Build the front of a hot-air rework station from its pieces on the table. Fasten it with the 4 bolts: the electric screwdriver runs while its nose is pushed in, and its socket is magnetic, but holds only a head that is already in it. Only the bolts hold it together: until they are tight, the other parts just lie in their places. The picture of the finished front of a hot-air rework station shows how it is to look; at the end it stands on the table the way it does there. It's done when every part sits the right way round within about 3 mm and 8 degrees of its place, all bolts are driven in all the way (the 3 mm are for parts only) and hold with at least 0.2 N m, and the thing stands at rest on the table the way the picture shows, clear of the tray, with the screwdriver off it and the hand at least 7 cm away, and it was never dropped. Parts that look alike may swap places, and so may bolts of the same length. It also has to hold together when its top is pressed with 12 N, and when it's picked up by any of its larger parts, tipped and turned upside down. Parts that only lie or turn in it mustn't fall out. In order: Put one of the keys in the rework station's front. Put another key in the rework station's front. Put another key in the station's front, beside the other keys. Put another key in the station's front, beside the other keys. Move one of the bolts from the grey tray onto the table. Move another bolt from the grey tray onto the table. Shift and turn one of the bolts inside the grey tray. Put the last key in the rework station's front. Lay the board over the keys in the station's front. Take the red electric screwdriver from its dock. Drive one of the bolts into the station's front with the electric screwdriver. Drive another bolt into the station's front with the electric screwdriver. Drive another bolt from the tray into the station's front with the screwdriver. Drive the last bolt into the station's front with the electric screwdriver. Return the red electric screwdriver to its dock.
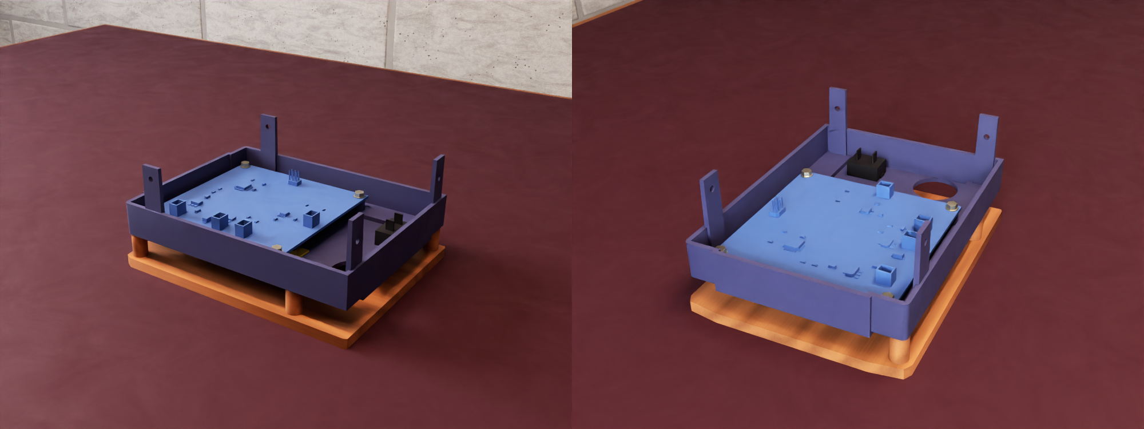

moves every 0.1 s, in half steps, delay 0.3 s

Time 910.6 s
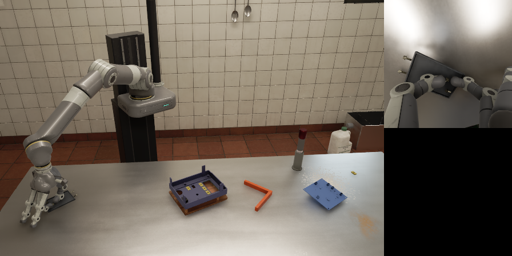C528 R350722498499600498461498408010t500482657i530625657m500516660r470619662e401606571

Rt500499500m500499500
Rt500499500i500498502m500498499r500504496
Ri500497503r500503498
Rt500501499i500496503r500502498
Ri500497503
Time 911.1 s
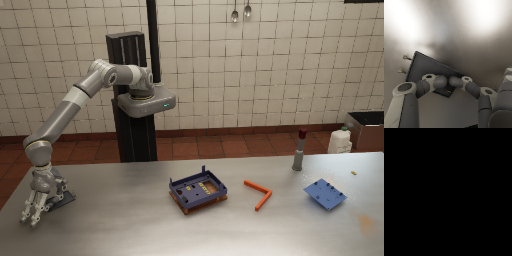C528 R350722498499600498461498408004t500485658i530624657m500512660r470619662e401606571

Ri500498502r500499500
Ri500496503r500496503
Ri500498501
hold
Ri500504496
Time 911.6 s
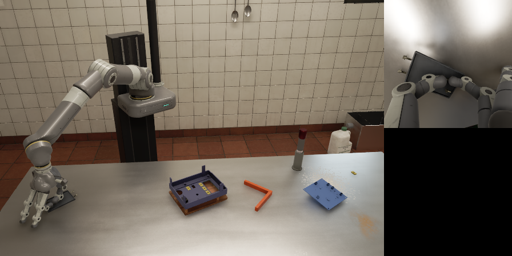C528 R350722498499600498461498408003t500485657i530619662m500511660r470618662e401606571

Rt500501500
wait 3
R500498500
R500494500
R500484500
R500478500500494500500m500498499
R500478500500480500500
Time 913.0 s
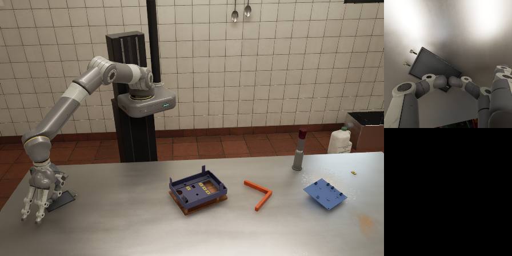C528 R350716498499600498479497402002t500486658i530613666m500511660r470616664e399602573

R497496495500438500500
R497498495500438500500
R498502496500438500500
R496506495500440500500
R498512496500446500500
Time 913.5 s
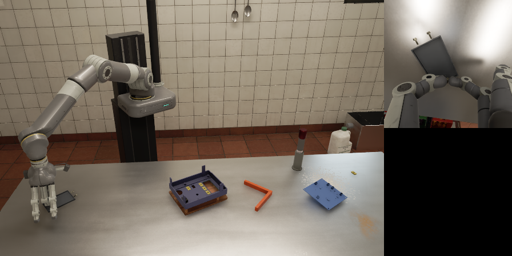C528 R349714496500600497538498407002t500486658i530613666m500511660r470616664e394602575

R498516496500452500500
R500514496500462500500
R499514498500472500500
R499514498500484500500
R499512498500494500500
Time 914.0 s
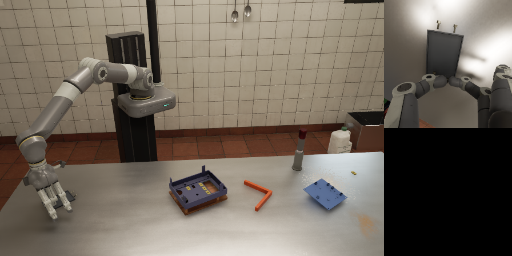C528 R349716495501600498579498439002t500486658i530613666m500511660r470616664e389605575

R502508499
hold
hold
hold
hold
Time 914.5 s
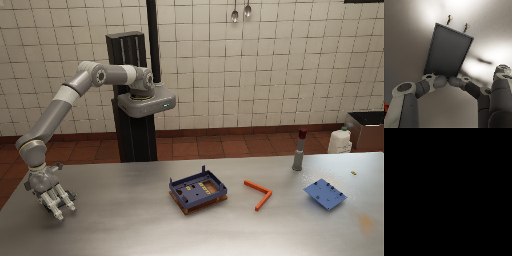C528 R349720494502600498585498448002t500486658i530613666m500511660r470616664e388607575

hold
hold
Rm500499500
hold
hold
Rt500501499
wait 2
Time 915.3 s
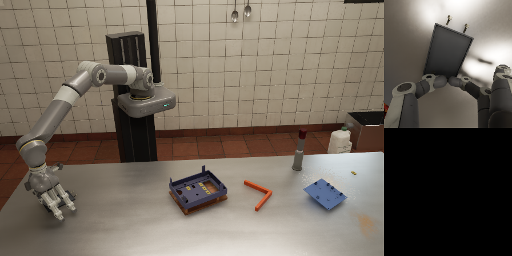C528 R349719494502600498585498448002t500486658i530613666m500511660r470616664e388607575

Rt500501500
hold
hold
Rm500498499
hold
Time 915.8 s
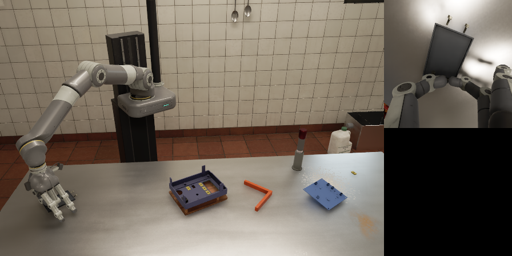C528 R349719494502600498585498448002t500486658i530613666m500511660r470616664e388607575

hold
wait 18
Rt500502499
hold
hold
R501500502
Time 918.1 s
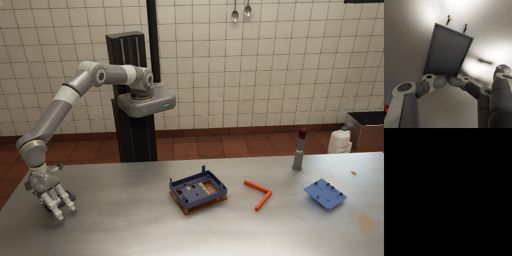C528 R349720494502600498585498448002t500486658i530613666m500511660r470616664e388607575

R502502504500504500500
R502504504500506500500
R501506502500504500500
R500506500500502500500
R500506500
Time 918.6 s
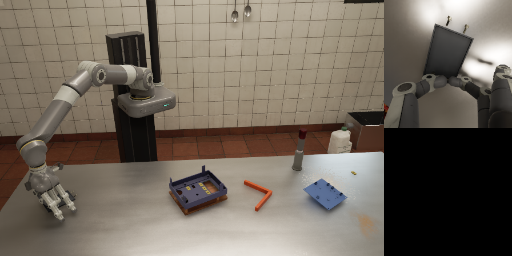C528 R349720495502600498584498446002t500486658i530613666m500511660r470616664e388607575

hold
hold
hold
hold
hold
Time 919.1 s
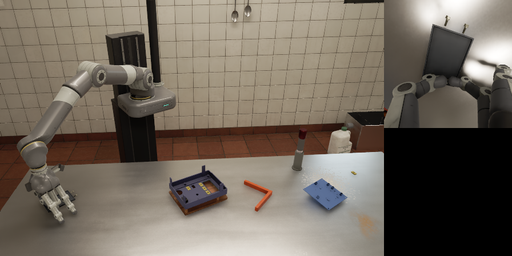C528 R349721495502600498583498445002t500486658i530613666m500511660r470616664e388607575

Rt500501500i500504497m500499500
Rt500501500i500501499
Rt500499500i500501500m500501500
Rt500498500m500502500
Ri500501499
Rt500499500i500499501
Rt500498500i500497502m500503500
Ri500498501m500504500
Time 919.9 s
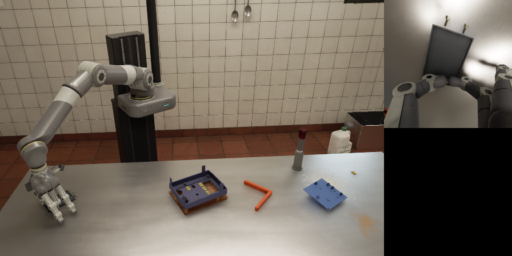C528 R349721495502600498583498445004t500485658i530613666m500512660r470616664e388607575

Ri500501500
Ri500503498
Rm500502501
R502498499
R502496499
R502492499
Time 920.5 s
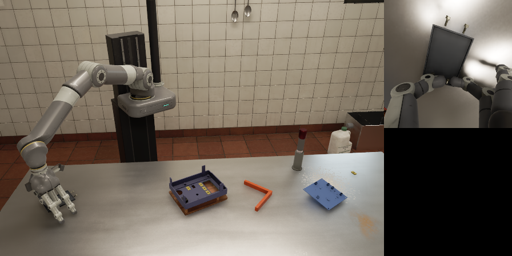C528 R349721495502600498583498445008t500483658i530614666m500515660r470616664e388607575

R501492502i500502498r500502499
Ri500506495m500499500r500505496
R500498500i500508493r500506495
Ri500508494r500505495
Rr500504496
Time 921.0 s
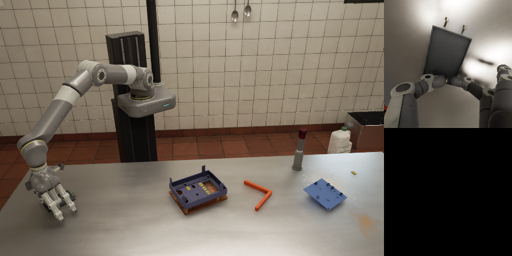C528 R349720495502600498584498445010t500483658i530616664m500516660r470618662e388606575

Ri500503497
hold
Ri500501499
Rr500501500
hold
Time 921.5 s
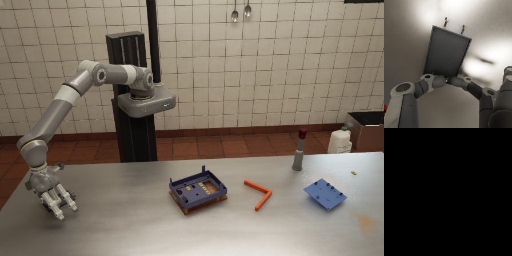C528 R349720495502600498583498445009t500483658i530623658m500515660r470624657e388606575

hold
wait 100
R501496502
R506482504
R517468508500498500500
R538456516500494500500
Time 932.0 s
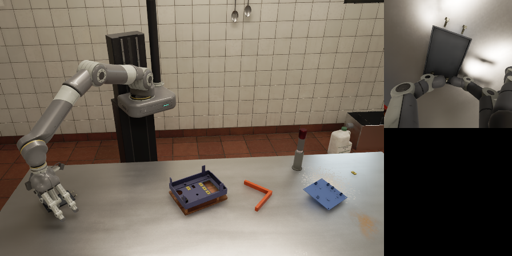C528 R349720495502600498583498445009t500483658i530625657m500515660r470625657e388606575

R557450522500490500500
R569444526500488500500
R574440527502488499500
R575440529502488499500
R576440527502488499500
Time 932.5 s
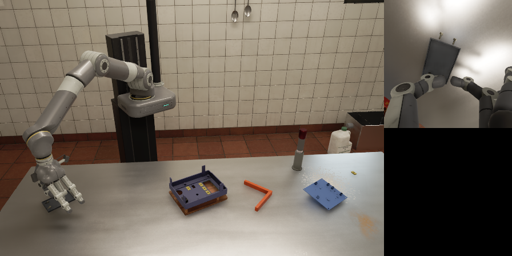C528 R359709499501600498587497450009t500483658i530625657m500515660r470625657e395590580

R578438526502488499500
R579438528502488499500
R578438530503488501500
R575438534503488501500
R576440531502486499500
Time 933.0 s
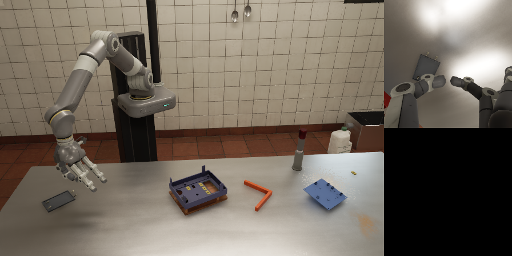C528 R381692506502600497592497461009t500483658i530625657m500515660r470625657e407573591

R576440531502486499500
R578440530504488498500
R580438529504488498500
R577440528502488499500
R574440527502488499500
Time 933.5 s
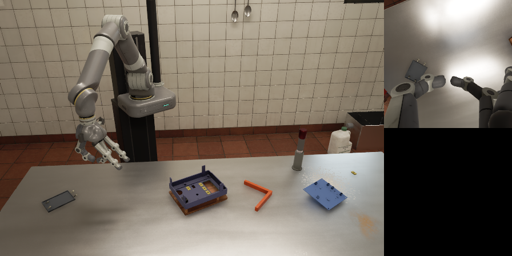C528 R402675515501600498596498473009t500483658i530625657m500515660r470625657e416560605

R572440527502488499500
R566442525502488499500
R558452522502490499500
R550462519502492499500
R534472513502494499500
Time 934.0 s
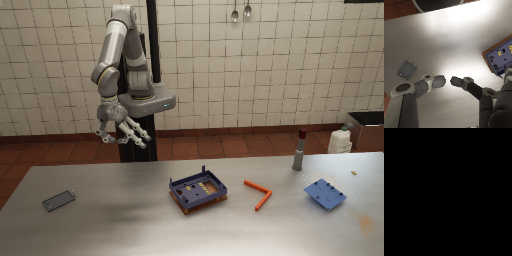C528 R423658523502600498599498484009t500483658i530625657m500515660r470625657e423553617

R523480507
R512490503
hold
hold
hold
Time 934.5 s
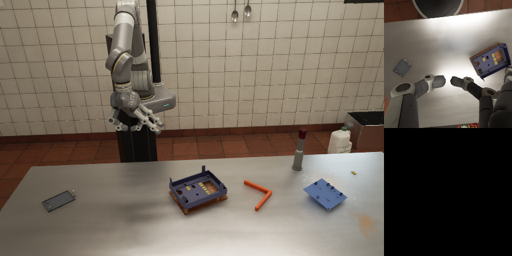C528 R433650527502600499599498490009t500483658i530625657m500515660r470625657e425551622

hold
R502500499 B500500503
R510500502500498500500 B500500511
R524500504500494500500 B500500521
R536498506500492500500 B500500531
R539500508500492500500 B500500540
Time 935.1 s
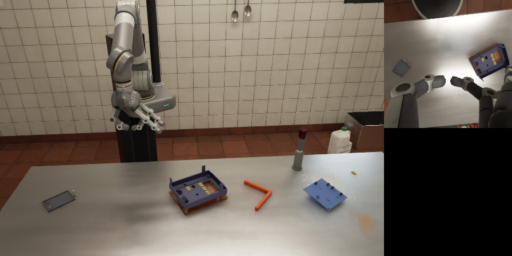C528 R435650527502600499600498491009t500483658i530625657m500515660r470625657e426551622

R540500510500492500500 B500500548
R536500512498492501500 B500500556
R534500513498492501500 B500500563
R530500513500494500500 B500500568
R523500511500496500500 B500500572
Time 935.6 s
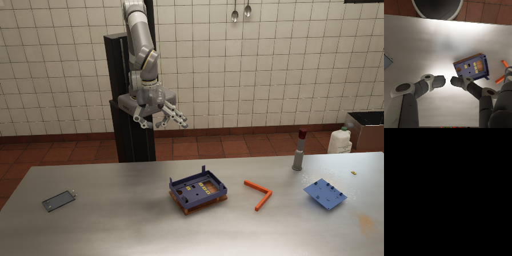C528 R465650534503600500599497513009t500483658i530625657m500515660r470625657e436551625

R518500511500496500500 B500500575
R516498510500496500500 B500500577
R510498508 B500500578
R505500506500498500500 B500500578
R501500502 B500500576
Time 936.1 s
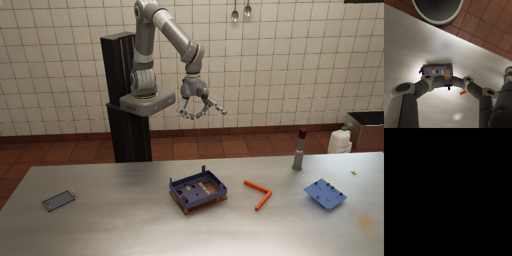C528 R507650558502600500590498544009t500483658i530625657m500515660r470625657e449551633

R498500496500500500500 B500500573
R494500492500502500500 B500500568
R490500487500504500500 B500500563
R487500482500504500500 B500500556
R487500477500506500500 B500500549
